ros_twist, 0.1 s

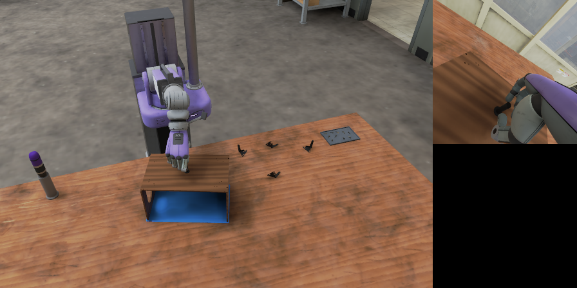R 669 -33 179, 0 3 -100, 95 -32 0, 10, tips 18 27 104, 18 69 106, 6 36 87, -8 31 78, -18 32 71. Base. Camera 1567 -169 1031, -74 20 -64, 29 96 -3

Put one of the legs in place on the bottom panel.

twist: {linear: {x: 0.001, y: -0.002, z: 0.016}, angular: {x: 0.00, y: 0.00, z: 0.00}}
gripper: {position: 0.010}
thumb: {thumb_x: 0.000, thumb_y: 0.000, thumb_z: 0.000}
index: {index_x: 0.000, index_y: 0.000, index_z: 0.000}
middle: {middle_x: 0.000, middle_y: 0.000, middle_z: 0.000}
ring: {ring_x: 0.000, ring_y: 0.000, ring_z: 0.000}
little: {little_x: 0.000, little_y: 0.000, little_z: 0.000}
cmd_vel: {linear: {x: 0.000, y: 0.000}, angular: {z: 0.00}}
